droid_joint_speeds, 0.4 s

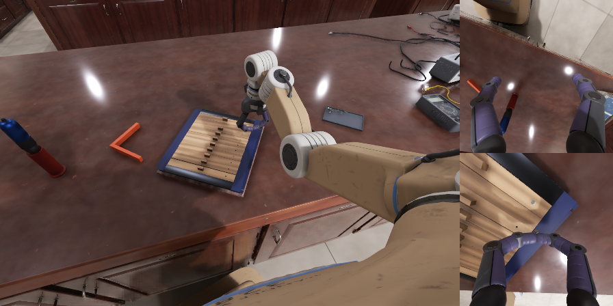R joints 48 4 14 64 -18 -111 107, 517 -351 41, 0 1 -100, -22 -98 -1, 0, tips 0 -6 129, 0 5 130. L joints 143 36 -137 92 -76 38 54, 411 370 259, 0 0 -100, -18 98 0, 124, tips 0 71 146, 0 -70 146. Torso joints 439. Base. Head -28 50. Camera 96 -36 544, 56 -30 -77, -47 -88 0

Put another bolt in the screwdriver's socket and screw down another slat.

[0.02, 0.00, 0.01, 0.03, 0.00, -0.04, -0.01, 1.00, 0.000, -0.001, 0.003, 0.000, -0.002, -0.002, 0.00, 0.00, 0.00, 0.00, 0.00, 0.00, 0.00, 0.02, 0.000, 0.000, 0.000, 0.000, 0.000, 0.000, 0.000, 0.000, 0.000, 0.000, 0.00, 0.00]
